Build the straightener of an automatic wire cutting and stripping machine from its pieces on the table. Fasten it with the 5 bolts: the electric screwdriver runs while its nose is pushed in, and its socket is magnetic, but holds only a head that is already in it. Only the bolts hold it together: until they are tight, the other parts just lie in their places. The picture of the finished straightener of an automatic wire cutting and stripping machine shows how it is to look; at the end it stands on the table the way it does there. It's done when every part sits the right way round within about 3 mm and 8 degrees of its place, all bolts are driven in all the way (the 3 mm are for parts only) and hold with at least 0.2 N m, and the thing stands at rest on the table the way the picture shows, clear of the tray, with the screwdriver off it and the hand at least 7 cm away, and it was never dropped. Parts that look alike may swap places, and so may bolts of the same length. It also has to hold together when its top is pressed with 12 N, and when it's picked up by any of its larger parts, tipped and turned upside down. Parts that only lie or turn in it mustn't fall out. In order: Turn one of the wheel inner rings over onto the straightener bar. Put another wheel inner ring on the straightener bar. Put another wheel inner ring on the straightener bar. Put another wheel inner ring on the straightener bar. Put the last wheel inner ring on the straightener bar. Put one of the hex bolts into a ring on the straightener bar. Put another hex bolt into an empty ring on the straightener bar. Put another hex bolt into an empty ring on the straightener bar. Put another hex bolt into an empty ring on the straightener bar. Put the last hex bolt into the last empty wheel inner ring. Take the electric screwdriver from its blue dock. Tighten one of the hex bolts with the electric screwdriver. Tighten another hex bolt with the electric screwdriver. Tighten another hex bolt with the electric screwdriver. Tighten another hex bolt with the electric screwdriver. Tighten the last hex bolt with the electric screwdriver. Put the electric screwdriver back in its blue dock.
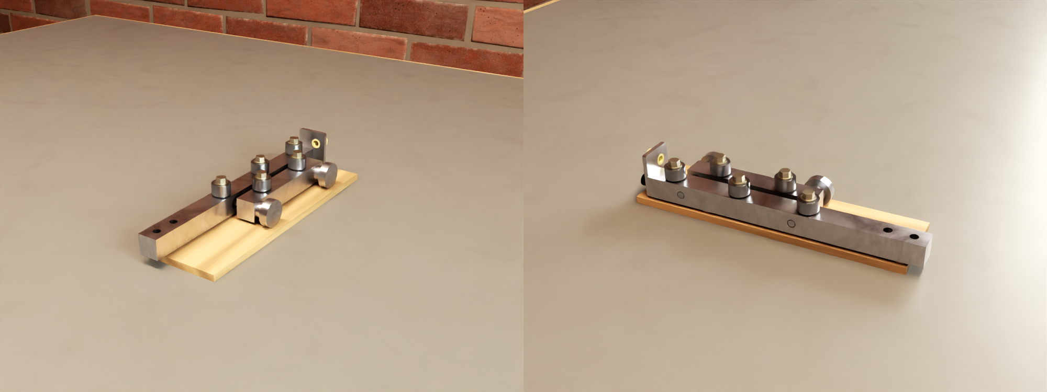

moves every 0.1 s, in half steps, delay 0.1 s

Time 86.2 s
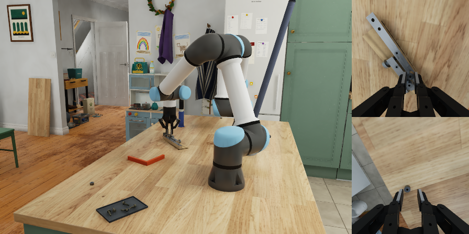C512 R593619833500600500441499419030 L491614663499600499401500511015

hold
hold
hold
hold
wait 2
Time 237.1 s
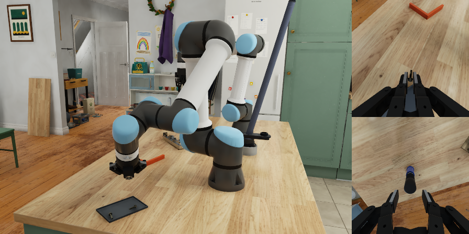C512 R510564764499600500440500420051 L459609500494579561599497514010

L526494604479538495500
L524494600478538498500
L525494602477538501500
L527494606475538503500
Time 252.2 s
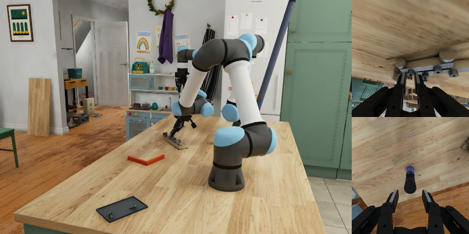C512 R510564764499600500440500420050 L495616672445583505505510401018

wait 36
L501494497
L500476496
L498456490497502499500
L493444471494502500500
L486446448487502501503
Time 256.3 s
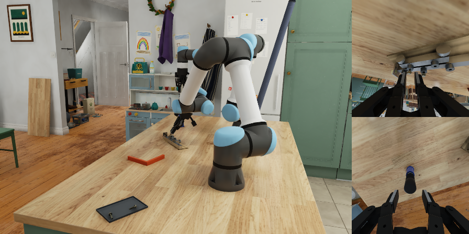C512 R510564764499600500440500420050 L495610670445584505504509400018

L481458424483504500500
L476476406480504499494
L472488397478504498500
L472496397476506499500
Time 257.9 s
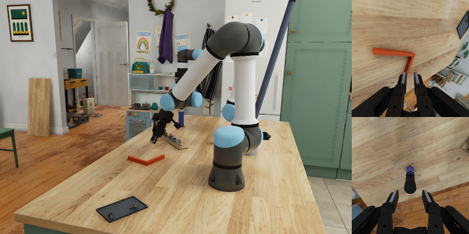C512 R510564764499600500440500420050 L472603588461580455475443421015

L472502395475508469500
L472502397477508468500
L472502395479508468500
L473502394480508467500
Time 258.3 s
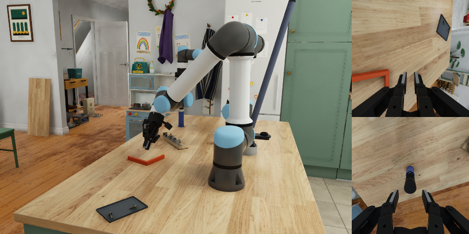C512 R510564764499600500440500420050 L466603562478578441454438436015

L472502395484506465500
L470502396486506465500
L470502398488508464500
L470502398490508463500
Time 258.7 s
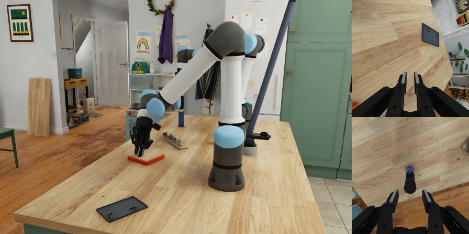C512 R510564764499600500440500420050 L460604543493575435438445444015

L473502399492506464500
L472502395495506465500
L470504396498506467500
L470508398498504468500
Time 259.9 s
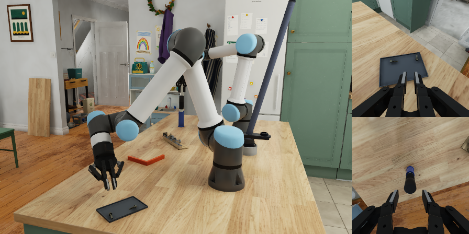C512 R510564764499600500440500420050 L444613481533567434412496453015

L489520466
L492514475
L497508486
L499504496
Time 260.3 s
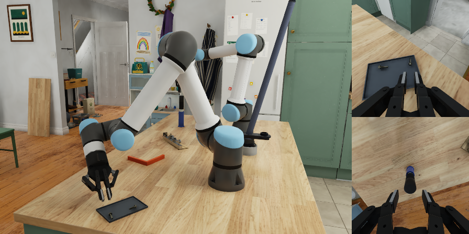C512 R510564764499600500440500420050 L442618474536566434412501453015

L500502500500500500500
hold
hold
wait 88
L500494500
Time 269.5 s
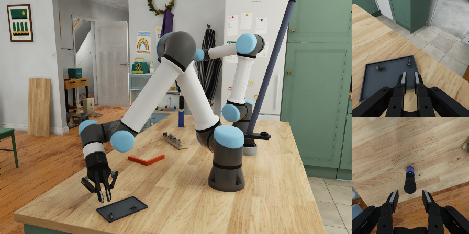C512 R510564764499600500440500420050 L442618473535566434412500453015

L503478497
L508472493
L512492487
L514516486
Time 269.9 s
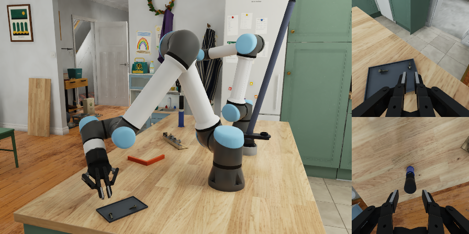C512 R510564764499600500440500420050 L443614472535566434412500453015

L511526489500502500500
L504520494
L502512499
hold
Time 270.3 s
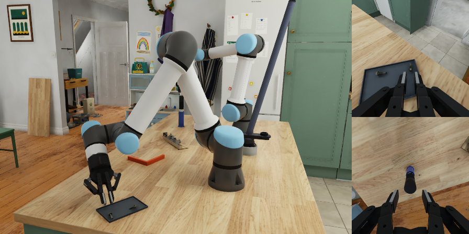C512 R510564764499600500440500420050 L445619470535566434411500454015

hold
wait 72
L499500498
L502502495
L505504491
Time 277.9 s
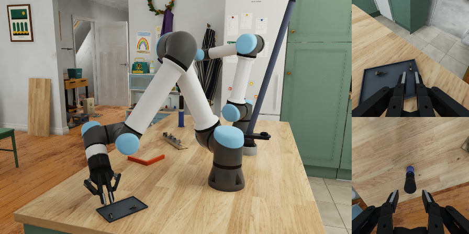C512 R510564764499600500440500420050 L445619470535566434411500454015

L505504490
L505502490
L505502490
L505502490
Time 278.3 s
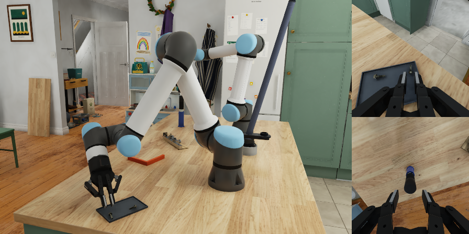C512 R510564764499600500440500420050 L446620467535566434411500454015

L505504491500498500500
L505504491
L506504489
L506502489
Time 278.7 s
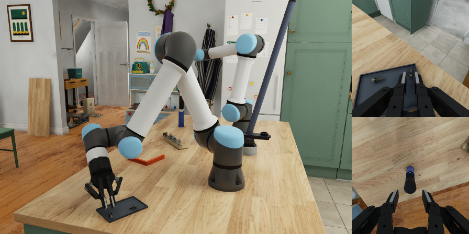C512 R510564764499600500440500420050 L447621466535566434412500453015

L505504491
L503504492
L504508494
L502510495
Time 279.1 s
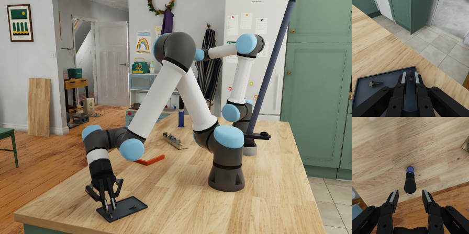C512 R510564764499600500440500420050 L448621464535566434412500453015

L502510499
L505504502
L505502502
L503504501
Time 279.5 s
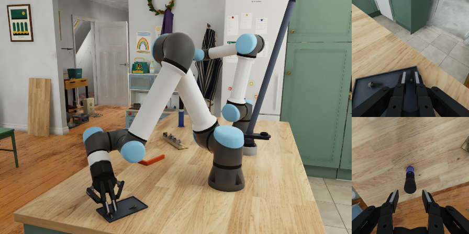C512 R510564764499600500440500420050 L449623464535566434412500453015

L500508500
L500508500
L500508500
hold
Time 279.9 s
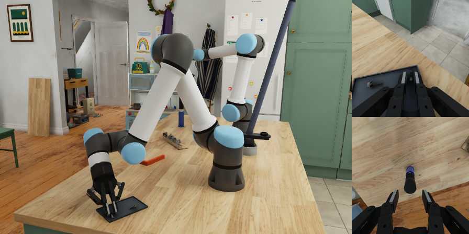C512 R510564764499600500440500420050 L449624464535566434412500453015

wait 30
L500504500
L500506500
hold
L500506500501500502492
L500506500501500502492
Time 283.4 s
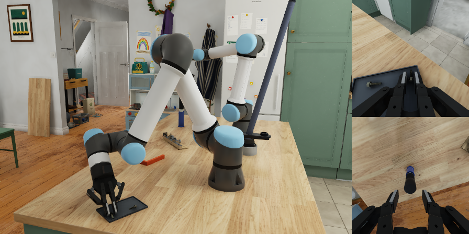C512 R510564764499600500440500420050 L449624464535566434412500453015

L500506500502500499492
L500506500502500499495
L500506500501500502495
L502506499501500502495
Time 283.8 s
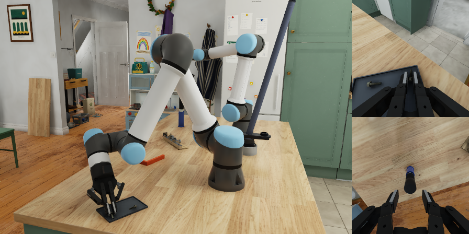C512 R510564764499600500440500420050 L449624464535566434412500453011

hold
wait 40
L500498500
L500478500
L503454507503502501500
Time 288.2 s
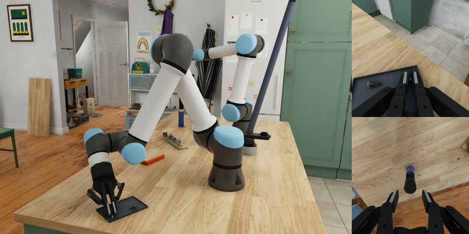C512 R510564764499600500440500420050 L449624464535566434412500453011

L507440529506504504500
L513440555509506507500
L521454580512506508500
L525474596512508508500
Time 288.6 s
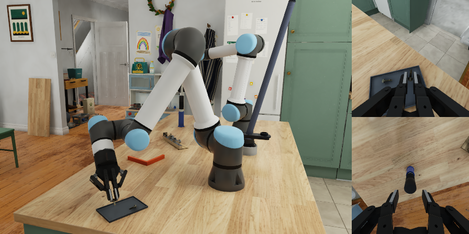C512 R510564764499600500440500420050 L451613470531570435410498456011

L526484604514508509500
L524492604519510510500
L523492607520510512500
L525496606521510511500
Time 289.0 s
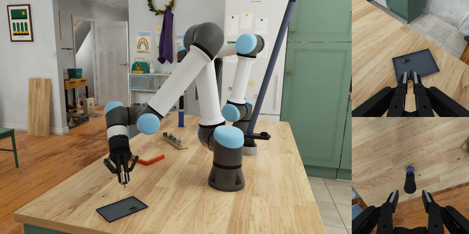C512 R510564764500600500440500420050 L456609494519579442407495463011

L525496608523512510500
L527496607523512510500
L527496607525514509500
L527496607527514509500
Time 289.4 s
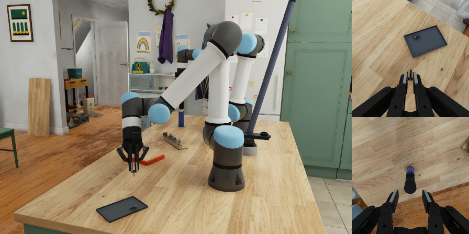C512 R510564764499600500440500420050 L462608517508588453405493470011

L526496610528514506500
L527496612530514505500
L527496607530514505500
L525494608530516505500
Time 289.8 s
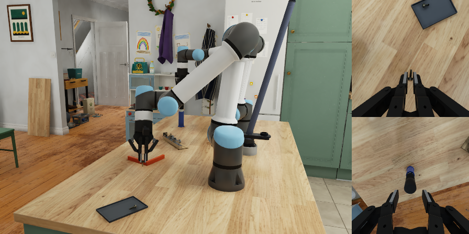C512 R510564764499600500440500420050 L467607538500595468403493478011

L525494606531516503500
L527494607530516501500
L525494608532516498500
L525492608532516498500
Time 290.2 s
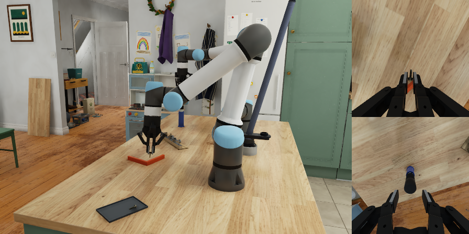C512 R510564764499600500440500420050 L473606561494599489401493488011

L525492606531516496500
L528492609530518495500
L528494609530518495500
L527494607528516493500
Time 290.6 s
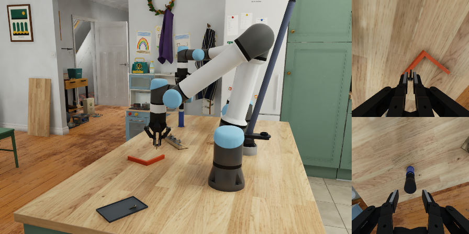C512 R510564764499600500440500420050 L479604584497599510400497500011

L527494607527516492500
L529494607527516492500
L528494605527516492500
L527496607524514490500
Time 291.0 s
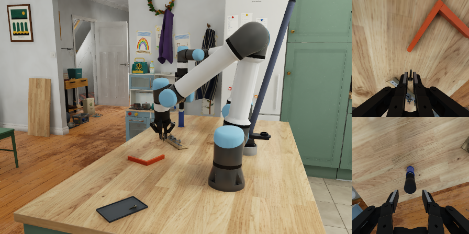C512 R510564764499600500440500420050 L485603607504596528401501511011

L527502607522514489500
L527510607522514489500
L525516602520512490500
L525522596516510492500
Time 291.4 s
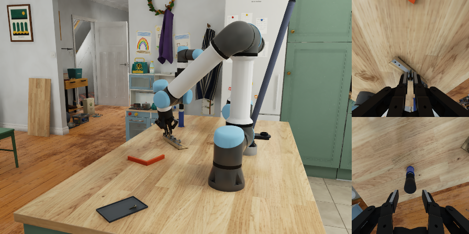C512 R510564764499600500440500420050 L492604632515590542403506523011

L523524586514508492500
L519524570512506493500
L516524558509506494500
L510522548506504498500
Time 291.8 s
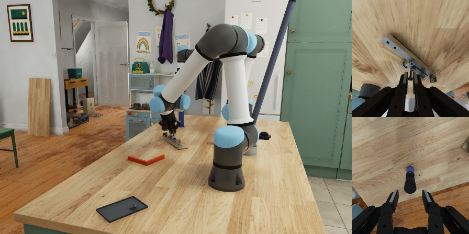C512 R510564764499600500440500420050 L497609650523585548405509530011

L508518536504502499500
L505512524
L502506510
hold
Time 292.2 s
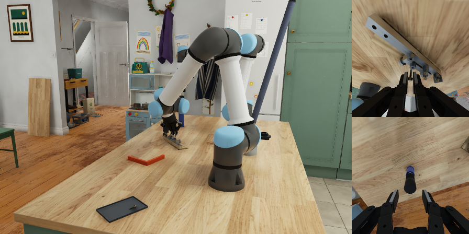C512 R510564764499600500440500420050 L498612656525584549406509532011

hold
hold
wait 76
L499500503
hold
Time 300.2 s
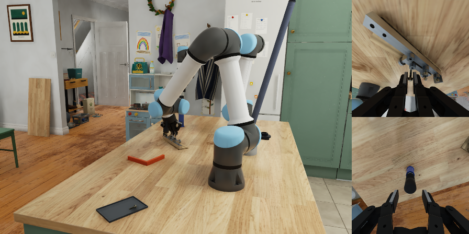C512 R510564764499600500440500420050 L498612656524584549405509531011

L499502503
L496502501
L498502501
L500504500
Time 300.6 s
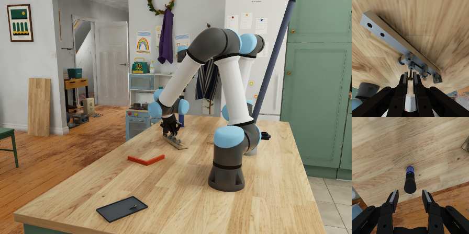C512 R510564764499600500440500420050 L498612657524584549406509531011

L500508500
L500510500
L500510500
L500510500
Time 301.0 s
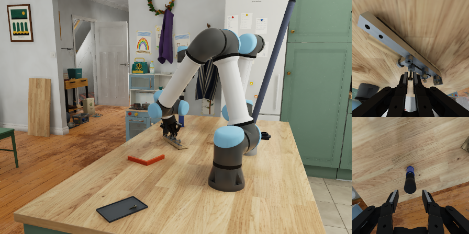C512 R510564764499600500440500420050 L498614657525584549406509531011

L500510500
L500510500
L500508500
hold
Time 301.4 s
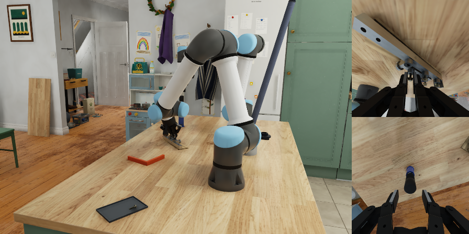C512 R510564764499600500440500420050 L498616657525584549406509531011

L500502500
hold
hold
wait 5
L500500500498500501500
